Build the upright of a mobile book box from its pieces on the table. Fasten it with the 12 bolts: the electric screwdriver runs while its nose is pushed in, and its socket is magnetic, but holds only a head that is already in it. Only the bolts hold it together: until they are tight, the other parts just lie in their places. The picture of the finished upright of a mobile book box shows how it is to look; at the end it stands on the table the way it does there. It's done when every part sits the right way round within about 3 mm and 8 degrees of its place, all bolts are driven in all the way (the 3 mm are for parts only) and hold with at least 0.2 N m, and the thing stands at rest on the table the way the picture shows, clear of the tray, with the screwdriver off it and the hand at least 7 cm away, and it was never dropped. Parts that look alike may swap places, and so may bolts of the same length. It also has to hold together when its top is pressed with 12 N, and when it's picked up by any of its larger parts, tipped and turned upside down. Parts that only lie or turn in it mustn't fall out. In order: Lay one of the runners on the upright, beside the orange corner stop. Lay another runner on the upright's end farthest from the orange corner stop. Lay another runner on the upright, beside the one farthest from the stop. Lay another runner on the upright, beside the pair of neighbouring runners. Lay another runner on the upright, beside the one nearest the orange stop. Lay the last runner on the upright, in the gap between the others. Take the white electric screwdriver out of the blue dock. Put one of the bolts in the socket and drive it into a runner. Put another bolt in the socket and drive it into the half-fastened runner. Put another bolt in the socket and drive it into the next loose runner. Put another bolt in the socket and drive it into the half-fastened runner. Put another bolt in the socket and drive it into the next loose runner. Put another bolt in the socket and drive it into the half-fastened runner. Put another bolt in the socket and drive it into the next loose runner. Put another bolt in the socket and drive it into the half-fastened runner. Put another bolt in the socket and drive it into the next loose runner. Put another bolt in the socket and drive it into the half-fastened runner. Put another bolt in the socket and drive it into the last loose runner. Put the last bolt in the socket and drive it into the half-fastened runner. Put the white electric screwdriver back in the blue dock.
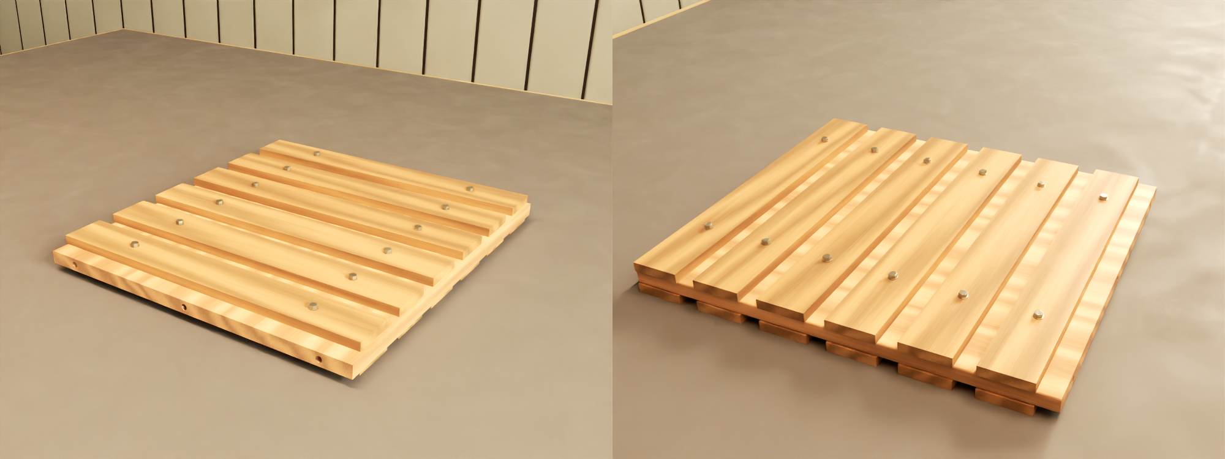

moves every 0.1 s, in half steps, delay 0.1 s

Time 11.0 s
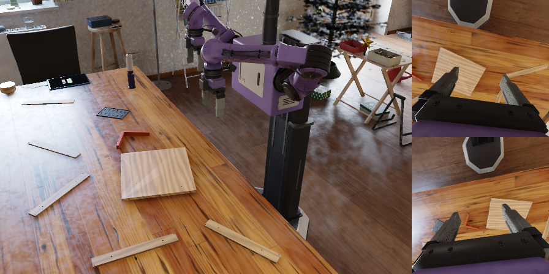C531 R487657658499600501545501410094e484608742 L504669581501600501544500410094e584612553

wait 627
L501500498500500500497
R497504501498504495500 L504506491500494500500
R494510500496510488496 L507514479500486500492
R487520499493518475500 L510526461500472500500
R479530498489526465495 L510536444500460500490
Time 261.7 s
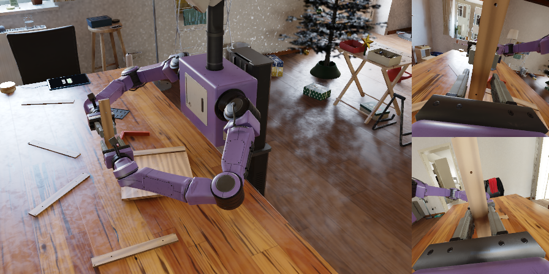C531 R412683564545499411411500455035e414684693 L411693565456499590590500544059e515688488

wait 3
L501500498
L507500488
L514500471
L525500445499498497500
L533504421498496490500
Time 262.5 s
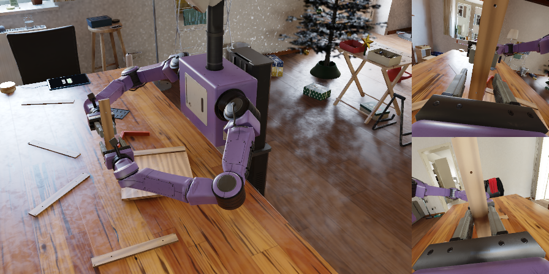C531 R412683564545499411411500455035e414684693 L413693562456499590590500544059e518687487

L536514398493486480500
R500500500502500501500 L536524387488476467500
R504504500503498503500 L532532392482466454500
R511508500505496509500 L527536403479462446500
R520514500507490514500 L523540412479458441500
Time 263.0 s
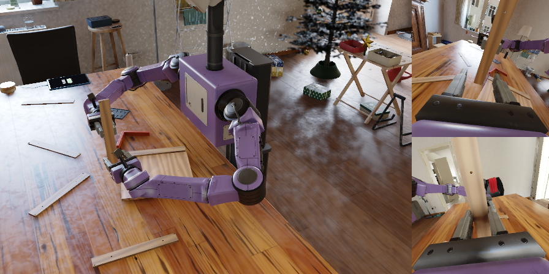C531 R413684564546501411411499454036e414683693 L421699538443521579578483561059e534674482

R524518499509486519500 L523542414477456441504
R531524498513482525500 L525542415477456441500
R536530496516480530500 L528542416477456441500
R541534495518478536500 L528542416478454439500
R541538495518476536500 L527542414476454438500
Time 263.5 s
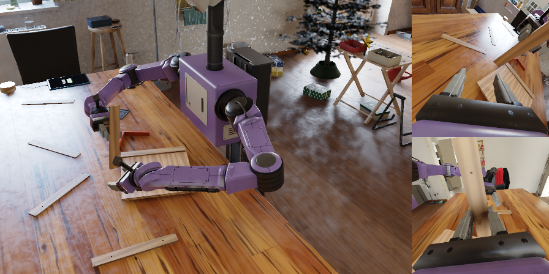C531 R420690564555519419419487442036e411678690 L427708520439560552542468585063e542664482

R541538495518476536500 L527542414476454438500
R541538495518476534500 L528544412476456438503
R539538495518476536500 L532544414476454438500
R538538496520476536500 L534540412476456438500
R538536498518476536500 L535536415476456438496
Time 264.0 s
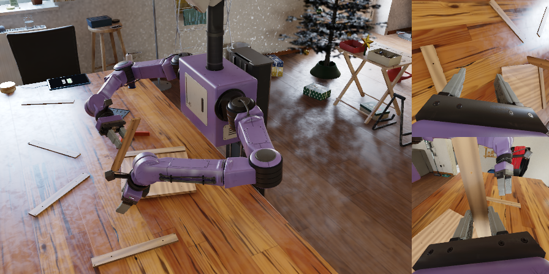C531 R427697563560542432434478428035e407672682 L432716503458588525501473596066e537662481

R536534498518476536500 L536534420478456439500e439500496
R536534498518476536500e487460453 L532534429480460444500
R532534496518476536500 L529534441481464451500e441502501
R531532498518476536500 L520534458486476466500
R535534499518476536500 L514538478491486479500
